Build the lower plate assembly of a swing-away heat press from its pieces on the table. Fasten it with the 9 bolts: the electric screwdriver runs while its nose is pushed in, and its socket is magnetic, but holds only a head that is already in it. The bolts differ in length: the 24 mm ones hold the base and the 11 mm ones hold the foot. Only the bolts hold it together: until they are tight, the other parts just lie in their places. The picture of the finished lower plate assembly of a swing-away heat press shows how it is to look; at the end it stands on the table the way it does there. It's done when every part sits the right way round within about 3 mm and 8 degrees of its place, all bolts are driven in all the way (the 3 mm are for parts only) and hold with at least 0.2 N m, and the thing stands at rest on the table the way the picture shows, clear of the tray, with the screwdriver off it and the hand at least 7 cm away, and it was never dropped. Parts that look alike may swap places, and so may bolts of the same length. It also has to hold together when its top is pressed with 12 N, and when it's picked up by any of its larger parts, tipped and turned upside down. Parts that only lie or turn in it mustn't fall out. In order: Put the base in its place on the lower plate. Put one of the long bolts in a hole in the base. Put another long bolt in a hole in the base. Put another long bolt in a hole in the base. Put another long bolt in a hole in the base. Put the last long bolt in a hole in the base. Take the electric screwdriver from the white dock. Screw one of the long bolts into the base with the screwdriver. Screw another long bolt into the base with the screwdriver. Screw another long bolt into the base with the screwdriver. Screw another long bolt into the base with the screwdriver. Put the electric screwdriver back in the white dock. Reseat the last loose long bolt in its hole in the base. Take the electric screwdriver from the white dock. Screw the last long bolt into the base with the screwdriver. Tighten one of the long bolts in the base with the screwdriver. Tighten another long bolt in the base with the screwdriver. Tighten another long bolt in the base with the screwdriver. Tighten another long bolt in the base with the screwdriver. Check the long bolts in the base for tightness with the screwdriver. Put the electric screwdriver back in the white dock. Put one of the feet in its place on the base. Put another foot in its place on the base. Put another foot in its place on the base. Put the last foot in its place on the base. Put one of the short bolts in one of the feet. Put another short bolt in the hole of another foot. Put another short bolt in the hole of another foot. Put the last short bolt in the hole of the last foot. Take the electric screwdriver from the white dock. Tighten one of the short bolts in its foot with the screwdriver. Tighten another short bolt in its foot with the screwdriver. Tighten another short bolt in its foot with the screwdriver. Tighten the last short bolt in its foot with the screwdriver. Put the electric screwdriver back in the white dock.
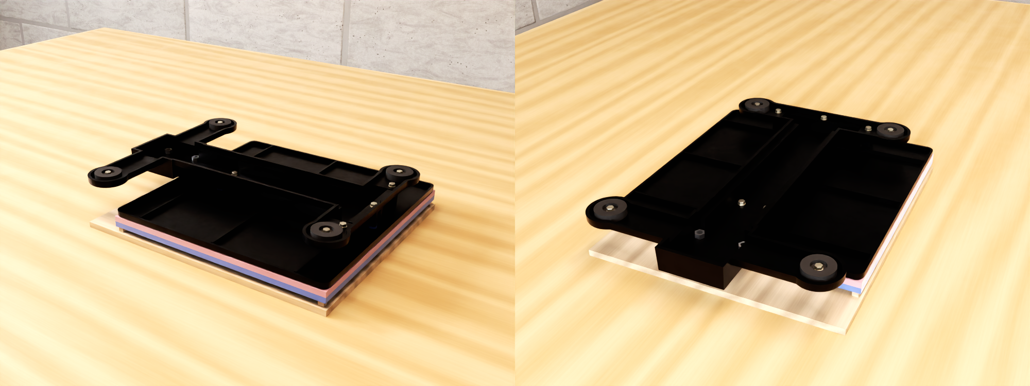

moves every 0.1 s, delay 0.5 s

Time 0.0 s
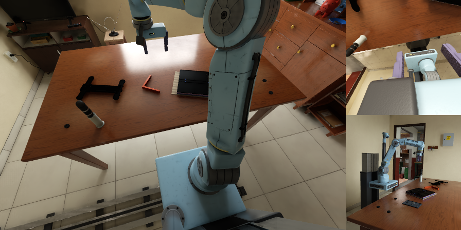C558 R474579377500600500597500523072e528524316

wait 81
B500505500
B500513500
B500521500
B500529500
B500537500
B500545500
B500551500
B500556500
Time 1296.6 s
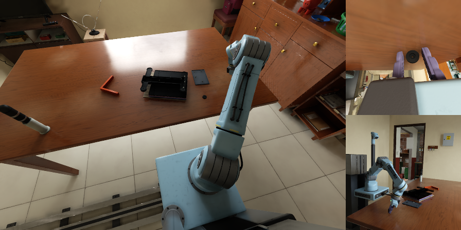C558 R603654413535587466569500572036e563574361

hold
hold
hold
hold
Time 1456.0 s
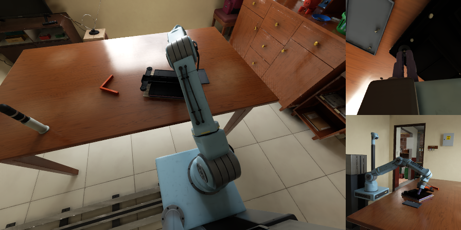C558 R518639423523594476432498426006e507568357

hold
hold
hold
hold
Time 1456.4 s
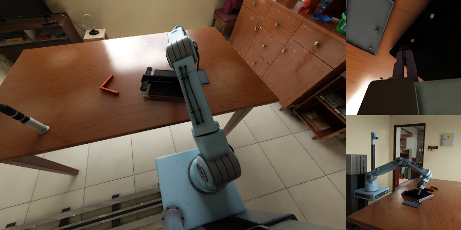C558 R519640423523594476432498426006e507569358

hold
hold
hold
hold
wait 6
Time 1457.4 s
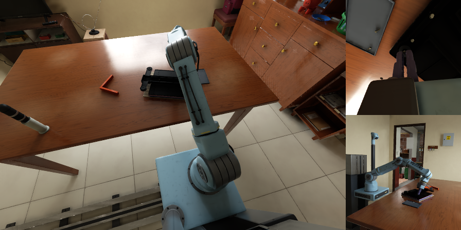C558 R519640423523594476432498426006e507569358

hold
hold
hold
hold
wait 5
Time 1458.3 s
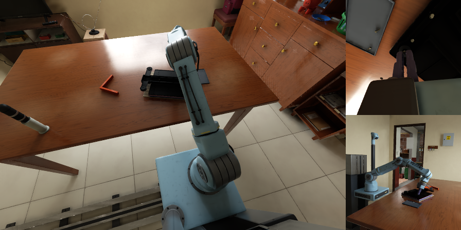C558 R519640423523594476432498426006e507569358

hold
hold
hold
hold
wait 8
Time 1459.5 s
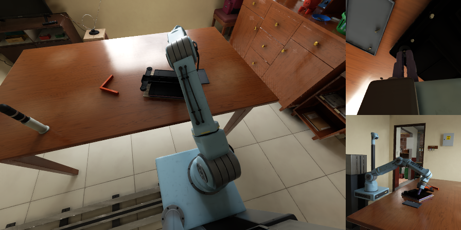C558 R519640423523594476432498426006e507569358

hold
hold
hold
hold
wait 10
